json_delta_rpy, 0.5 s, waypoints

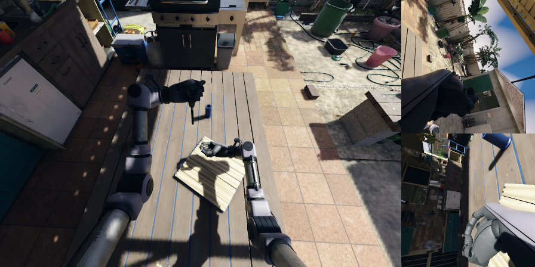R 505 0 908, -39 90 20, 74 44 -52, 0, tips 16 41 108, 21 53 109, 5 45 63, -12 43 56, -28 40 51. L 601 -14 1216, -54 -78 31, -77 61 20, 0, tips 35 -63 103, 21 -37 69, 5 -36 68, -11 -32 63, -26 -33 57. Base. Head 0 60. Camera 227 0 1568, 50 0 -87, 0 -100 0

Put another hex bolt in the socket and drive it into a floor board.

{"right": {"position": {"x": 0.3, "y": 0.0, "z": 0.1}, "thumb": {"thumb_x": 1.1, "thumb_y": 3.8, "thumb_z": -1.6}, "index": {"index_x": 0.0, "index_y": -5.7, "index_z": -3.1}, "middle": {"middle_x": 0.0, "middle_y": 0.0, "middle_z": 0.8}, "ring": {"ring_x": 0.1, "ring_y": 0.0, "ring_z": -0.1}, "little": {"little_x": 0.2, "little_y": 0.3, "little_z": 0.6}}, "left": {"position": {"x": -0.1, "y": -0.1, "z": 0.2}, "rotation": {"roll": 0.0, "pitch": -0.1, "yaw": -0.4}, "thumb": {"thumb_x": -0.6, "thumb_y": -1.9, "thumb_z": -1.3}, "index": {"index_x": -3.0, "index_y": -8.0, "index_z": -12.0}, "middle": {"middle_x": 3.0, "middle_y": -7.3, "middle_z": -10.3}, "ring": {"ring_x": 3.0, "ring_y": -12.0, "ring_z": -8.0}, "little": {"little_x": 2.0, "little_y": -9.0, "little_z": -8.0}}, "base": {"forward": -0.4, "left": 0.1, "turn_left": 0.0}}
